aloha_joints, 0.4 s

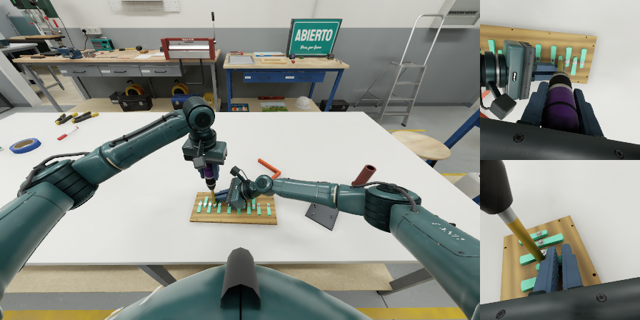R joints 60 20 -94 75 122 -20 115, 490 92 33, 15 85 -51, 99 -17 0, 7. L joints 69 26 -65 97 72 -107 54, 467 96 182, 2 0 -100, 17 99 1, 32. Torso joints 389. Base. Head 0 42. Camera 112 0 564, 74 0 -67, 0 -100 0
[1.203, 0.450, -1.134, 1.689, 1.254, -1.864, 0.943, 0.29, 1.045, 0.349, -1.647, 1.301, 2.127, -0.353, 2.000, 0.07, 0.389, 0.000, 0.000, 0.000, 0.003, 0.733]

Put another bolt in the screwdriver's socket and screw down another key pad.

[1.195, 0.452, -1.139, 1.688, 1.246, -1.854, 0.938, 0.00, 1.044, 0.347, -1.648, 1.297, 2.127, -0.355, 2.000, 0.08, 0.388, 0.000, 0.000, 0.000, 0.003, 0.733]
